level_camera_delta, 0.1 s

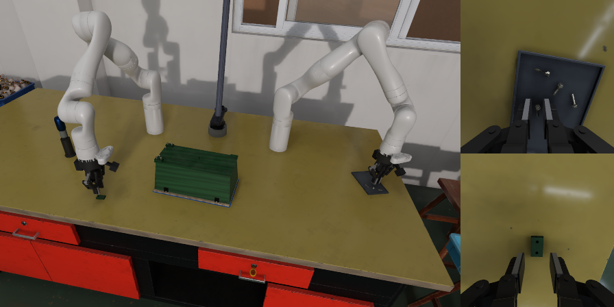R -466 746 811, 0 100 0, -4 0 -100, 30. L 676 773 949, 1 100 0, -95 0 -32, 13. Camera 809, 3 58 82, 100 -5 0

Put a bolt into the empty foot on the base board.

L499506499
